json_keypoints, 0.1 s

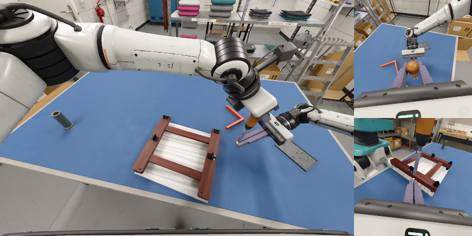R 419 -263 95, -22 85 -47, 97 25 0, 2. L 420 -264 275, 19 -67 -72, -96 -28 1, 35. Base. Camera 149 -1 566, 66 0 -75, -1 -100 0
{"right": {"points": [445.4, -365.9, 151.7, 408.1, -266.2, 95.3, 429.2, -260.7, 95.3]}, "left": {"points": [397.3, -184.4, 361.9, 393.7, -272.0, 275.4, 446.4, -256.5, 275.0]}, "base": [0.0, 0.0, 0.000]}

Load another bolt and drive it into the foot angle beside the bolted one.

{"right": {"points": [444.9, -365.7, 151.8, 408.6, -265.7, 95.4, 428.0, -260.7, 95.4]}, "left": {"points": [397.9, -186.5, 354.8, 411.4, -269.1, 268.2, 430.6, -263.5, 268.2]}}
